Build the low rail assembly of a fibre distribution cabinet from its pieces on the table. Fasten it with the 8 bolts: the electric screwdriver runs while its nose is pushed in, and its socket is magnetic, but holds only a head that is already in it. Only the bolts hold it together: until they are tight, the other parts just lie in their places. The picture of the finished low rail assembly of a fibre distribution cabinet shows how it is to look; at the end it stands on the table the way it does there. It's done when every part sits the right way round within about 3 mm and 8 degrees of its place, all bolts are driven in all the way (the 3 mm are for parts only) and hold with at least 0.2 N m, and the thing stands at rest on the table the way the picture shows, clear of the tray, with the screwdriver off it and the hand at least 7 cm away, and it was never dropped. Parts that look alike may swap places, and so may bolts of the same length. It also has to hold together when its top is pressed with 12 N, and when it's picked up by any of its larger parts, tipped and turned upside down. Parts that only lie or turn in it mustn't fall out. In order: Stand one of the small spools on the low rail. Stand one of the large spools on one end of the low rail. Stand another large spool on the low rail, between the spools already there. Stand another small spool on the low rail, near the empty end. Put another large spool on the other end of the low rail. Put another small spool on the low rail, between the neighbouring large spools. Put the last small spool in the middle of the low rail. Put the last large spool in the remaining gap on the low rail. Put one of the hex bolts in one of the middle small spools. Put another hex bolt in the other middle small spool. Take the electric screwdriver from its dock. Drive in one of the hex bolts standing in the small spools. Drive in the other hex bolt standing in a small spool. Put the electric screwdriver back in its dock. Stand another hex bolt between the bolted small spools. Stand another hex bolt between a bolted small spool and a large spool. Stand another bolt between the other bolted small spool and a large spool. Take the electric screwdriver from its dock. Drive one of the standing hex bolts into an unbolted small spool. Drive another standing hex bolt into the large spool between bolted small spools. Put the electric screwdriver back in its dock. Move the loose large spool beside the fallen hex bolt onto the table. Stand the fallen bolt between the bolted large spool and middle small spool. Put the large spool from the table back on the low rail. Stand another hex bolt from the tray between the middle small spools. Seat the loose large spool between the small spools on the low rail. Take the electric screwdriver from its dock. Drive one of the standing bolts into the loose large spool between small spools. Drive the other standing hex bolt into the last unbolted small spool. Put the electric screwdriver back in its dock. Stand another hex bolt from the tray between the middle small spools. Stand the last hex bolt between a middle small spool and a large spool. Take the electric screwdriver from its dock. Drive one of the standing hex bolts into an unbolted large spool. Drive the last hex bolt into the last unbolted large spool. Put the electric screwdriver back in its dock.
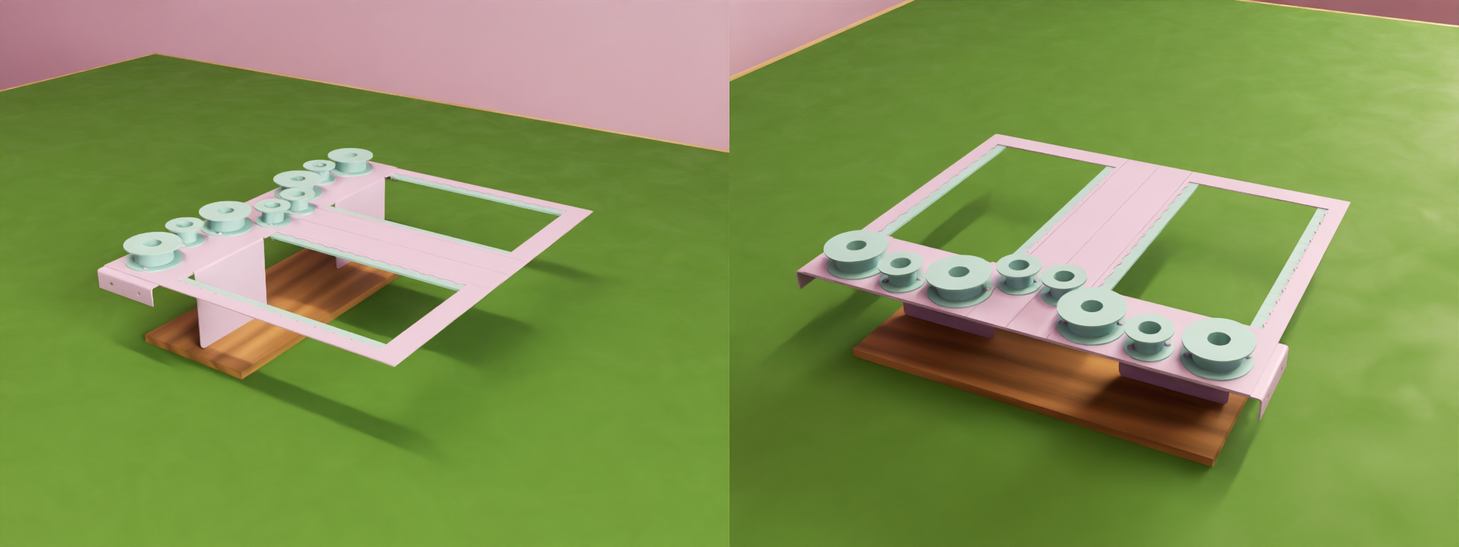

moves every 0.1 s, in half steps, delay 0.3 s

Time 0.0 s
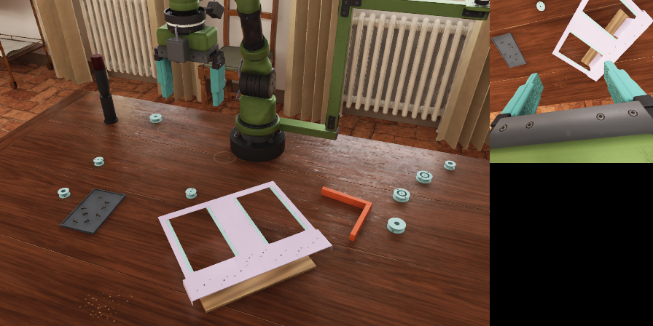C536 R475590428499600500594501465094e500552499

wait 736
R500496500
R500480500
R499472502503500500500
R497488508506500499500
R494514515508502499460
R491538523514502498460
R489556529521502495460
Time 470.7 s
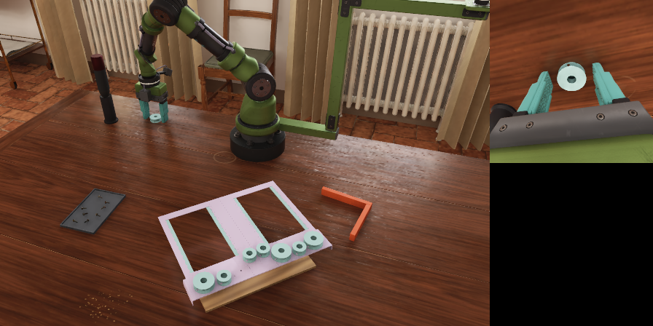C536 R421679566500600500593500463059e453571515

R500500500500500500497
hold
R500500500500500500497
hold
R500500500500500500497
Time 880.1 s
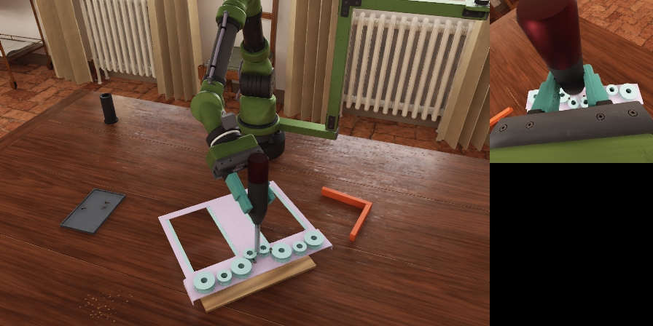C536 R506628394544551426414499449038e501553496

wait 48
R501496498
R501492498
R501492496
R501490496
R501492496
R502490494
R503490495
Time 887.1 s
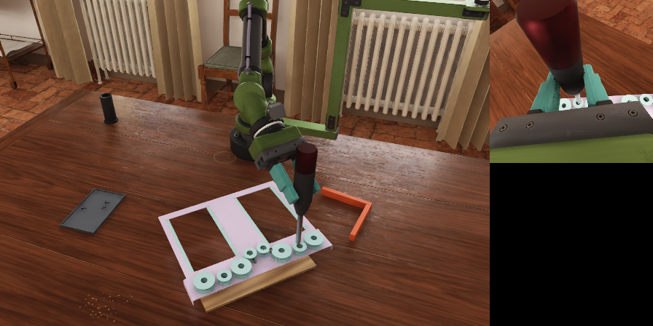C536 R528625396543552426414499449038e506551502

hold
hold
hold
hold
hold
hold
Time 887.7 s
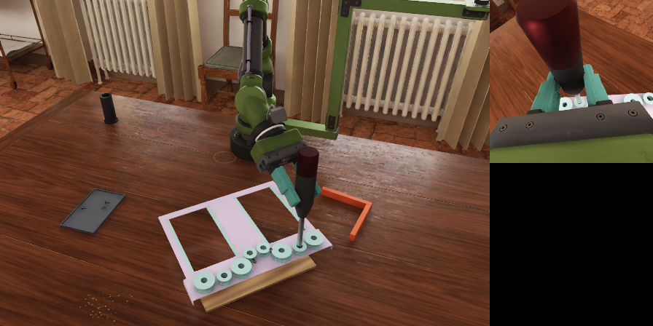C536 R528627397544552427414500449038e506551501

hold
hold
hold
hold
hold
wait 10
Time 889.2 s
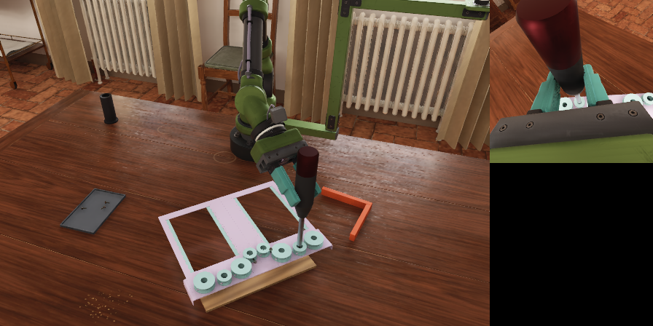C536 R528627396544552426414500449038e506551501

hold
hold
hold
hold
hold
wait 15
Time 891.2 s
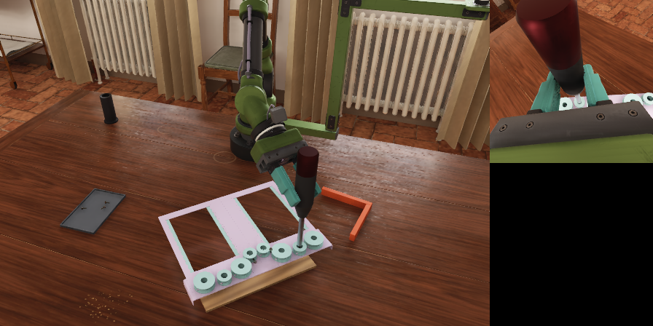C536 R528627396544552426414500449038e506551501

hold
hold
hold
hold
hold
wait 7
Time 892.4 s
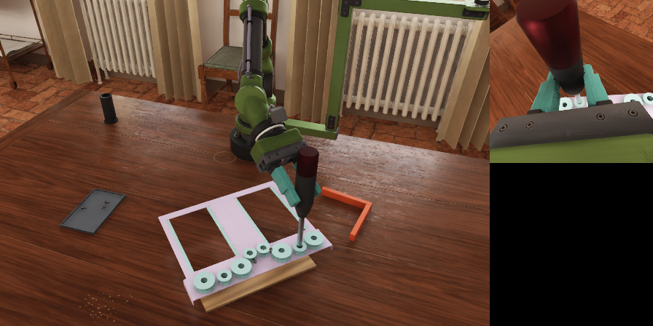C536 R528627396544552426414500449038e506551501

hold
hold
hold
hold
hold
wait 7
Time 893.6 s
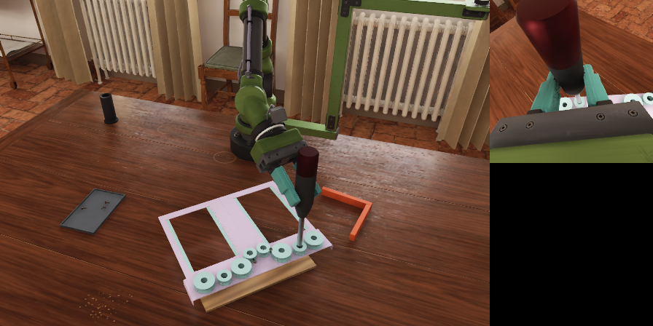C536 R528627396544552426414500449038e506551501

R500500500
R500502500
R500504500
R500504500
R502504501
R502506501
R500506500
R500504500
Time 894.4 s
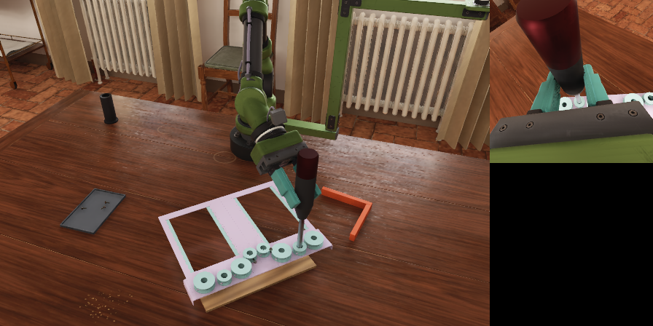C536 R528628396544552426414500449038e506551500

R500506500
R500506500
R500504500
hold
hold
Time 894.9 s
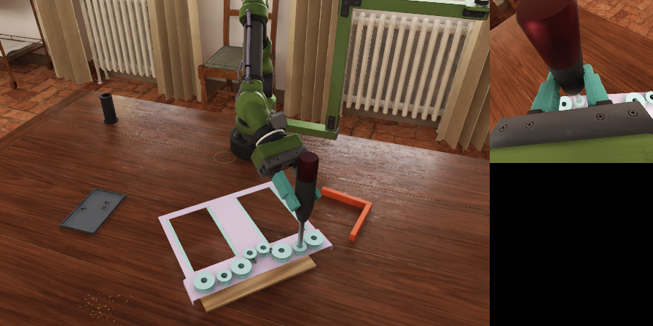C536 R528630396544552426414500449038e506551499

hold
hold
hold
R500502500
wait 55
R500504500
R500508500
hold
R500506500
